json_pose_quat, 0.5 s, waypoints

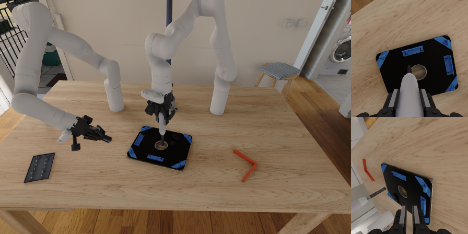R 491 -255 163, -14 73 -67, -27 -68 -68, 8. L 449 -10 249, -1 0 -100, -50 -86 0, 30. Camera 1072 28 783, -77 2 -64, 0 100 4
{"right": {"position": [0.491, -0.255, 0.163], "rotation": [0.389, -0.909, 0.098, 0.117], "gripper": 0.008}, "left": {"position": [0.449, -0.010, 0.249], "rotation": [0.000, 0.966, -0.260, -0.004], "gripper": 0.030}}

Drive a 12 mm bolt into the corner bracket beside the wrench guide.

{"right": {"position": [0.505, -0.342, 0.141], "rotation": [0.296, -0.942, -0.158, 0.007], "gripper": 0.009}, "left": {"position": [0.449, -0.010, 0.250], "gripper": 0.000}}
